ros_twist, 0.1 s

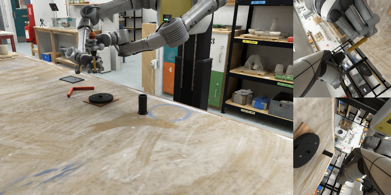R 622 -113 158, 58 79 -21, -80 60 7, 0, tips 19 45 122, 20 56 123, 7 48 68, -11 47 60. L 674 -69 283, 81 58 -7, -58 81 5, 0, tips 22 -64 115, 21 -41 73, 6 -40 72, -10 -37 66. Base. Camera 1307 857 457, -69 -63 -35, -67 74 1

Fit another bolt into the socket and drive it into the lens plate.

right_twist: {linear: {x: 0.000, y: 0.000, z: 0.000}, angular: {x: 0.00, y: 0.00, z: 0.00}}
right_gripper: {position: 0.000}
right_thumb: {thumb_x: 0.000, thumb_y: 0.000, thumb_z: 0.000}
right_index: {index_x: 0.000, index_y: 0.000, index_z: 0.000}
right_middle: {middle_x: 0.000, middle_y: 0.000, middle_z: 0.000}
right_ring: {ring_x: 0.000, ring_y: 0.000, ring_z: 0.000}
left_twist: {linear: {x: 0.000, y: 0.000, z: 0.000}, angular: {x: 0.00, y: 0.00, z: 0.00}}
left_gripper: {position: 0.000}
left_thumb: {thumb_x: 0.000, thumb_y: 0.000, thumb_z: 0.000}
left_index: {index_x: 0.000, index_y: 0.000, index_z: 0.000}
left_middle: {middle_x: 0.000, middle_y: 0.000, middle_z: 0.000}
left_ring: {ring_x: 0.000, ring_y: 0.000, ring_z: 0.000}
cmd_vel: {linear: {x: 0.000, y: 0.000}, angular: {z: 0.00}}
